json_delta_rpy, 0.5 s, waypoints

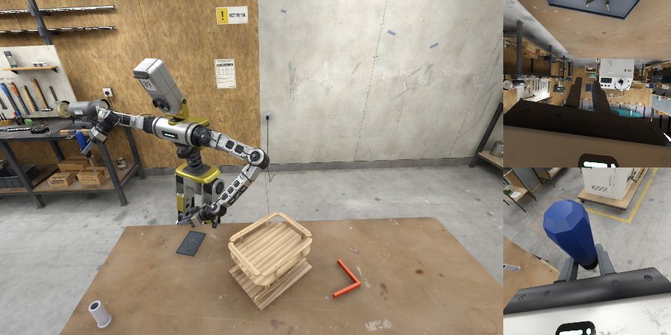R 409 -296 439, 74 -28 -61, -34 -94 0, 32. L 339 240 145, 35 -82 -45, 93 32 15, 20. Base. Camera 891 994 944, -73 -46 -51, -51 86 -4

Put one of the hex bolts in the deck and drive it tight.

{"right": {"position": {"x": -0.5, "y": 0.2, "z": 1.0}, "rotation": {"roll": 0.0, "pitch": -0.1, "yaw": 0.0}, "grip": 0.20}, "left": {"position": {"x": -23.9, "y": 19.7, "z": -90.2}, "rotation": {"roll": 4.0, "pitch": 9.8, "yaw": 8.6}}}
